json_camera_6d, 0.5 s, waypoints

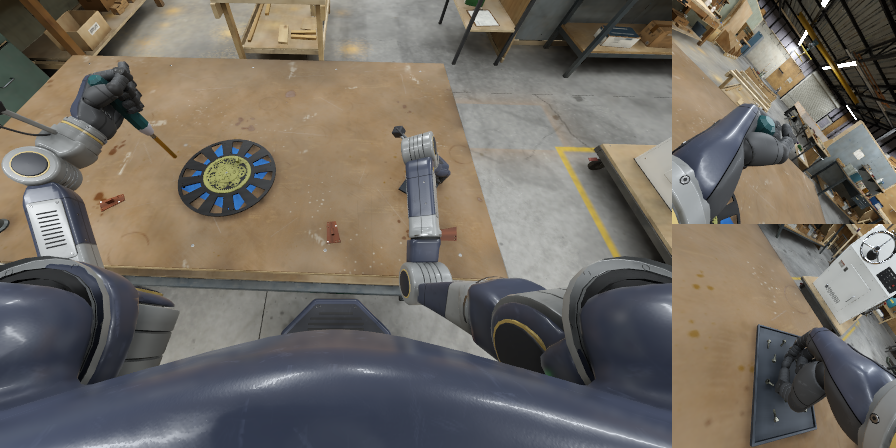R 281 -140 729, 0 44 90, 87 -43 22, 0, tips 18 41 105, 19 54 107, 7 45 64, -10 43 57, -22 42 52. L -381 -286 442, 85 -49 19, 52 81 -29, 0, tips 35 -65 102, 20 -40 66, 5 -39 66, -9 -33 63, -22 -32 60. Base. Head 0 64. Camera 1350, 0 -44 -90
{"right": {"position": [0.281, -0.140, 0.729], "rotation": [-0.485, -0.785, 0.386, 0.875, -0.434, 0.215], "gripper": 0.000, "thumb": [0.018, 0.041, 0.105], "index": [0.019, 0.054, 0.107], "middle": [0.007, 0.045, 0.064], "ring": [-0.010, 0.043, 0.057], "little": [-0.022, 0.042, 0.052]}, "left": {"position": [-0.381, -0.286, 0.442], "rotation": [0.011, -0.340, -0.940, 0.519, 0.806, -0.285], "gripper": 0.000, "thumb": [0.035, -0.065, 0.102], "index": [0.020, -0.040, 0.066], "middle": [0.005, -0.039, 0.066], "ring": [-0.009, -0.033, 0.063], "little": [-0.022, -0.032, 0.060]}, "base": [0.000, 0.000, 0.000], "head": [0.001, 1.111]}

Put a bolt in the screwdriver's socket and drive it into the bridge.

{"right": {"position": [0.282, -0.149, 0.710], "rotation": [-0.484, -0.785, 0.387, 0.875, -0.433, 0.216], "gripper": 0.000, "thumb": [0.020, 0.054, 0.097], "index": [0.022, 0.041, 0.099], "middle": [0.007, 0.045, 0.063], "ring": [-0.010, 0.043, 0.056], "little": [-0.022, 0.042, 0.051]}, "left": {"position": [-0.381, -0.286, 0.442], "rotation": [0.016, -0.342, -0.940, 0.519, 0.806, -0.285], "gripper": 0.000, "thumb": [0.033, -0.070, 0.099], "index": [0.021, -0.047, 0.056], "middle": [0.005, -0.046, 0.056], "ring": [-0.011, -0.042, 0.055], "little": [-0.022, -0.042, 0.045]}, "base": [0.000, 0.000, 0.000], "head": [-0.001, 1.110]}
